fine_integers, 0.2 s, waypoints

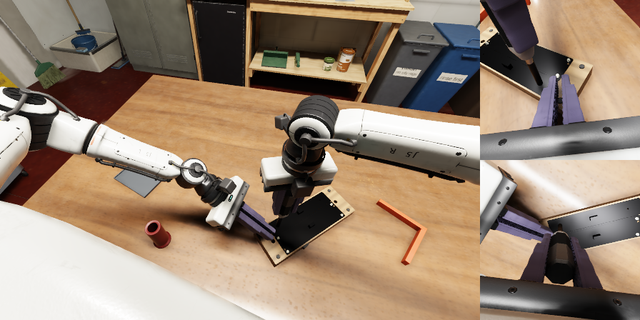R 400 24 141, 0 0 -100, 51 -86 0, 30. L 366 42 45, 0 -79 -61, -100 0 0, 7. Base. Head 23 50. Camera 141 30 600, 59 25 -77, 39 -92 0
40027,2404,14125,30298,8301,5,3011,36634,4238,4463,16738,-16704,8266,744,0,0,0,3967,8739

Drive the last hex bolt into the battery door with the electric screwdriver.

39993,2493,15625,30327,8310,-55,2004,36566,4336,4068,16793,-16741,8187,872,1,-3,-1,3956,8739
